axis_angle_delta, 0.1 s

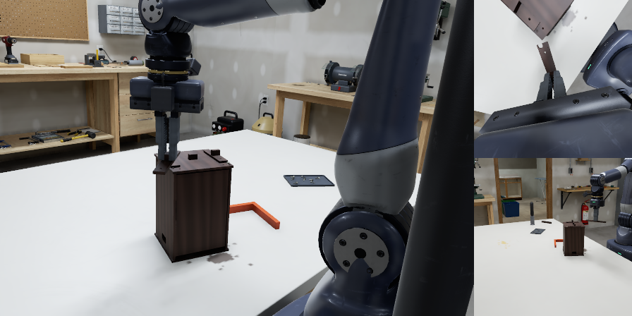R 384 91 252, 0 0 -100, -76 -65 0, 7. Base. Camera -124 472 436, 65 -71 -29, -72 -69 6

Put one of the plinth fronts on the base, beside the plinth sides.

position: 0.6 -2.2 1.0; rotation: -0.01 -0.01 -1.00 14.0; gripper: 0.0
base: 0.0 0.0 0.0
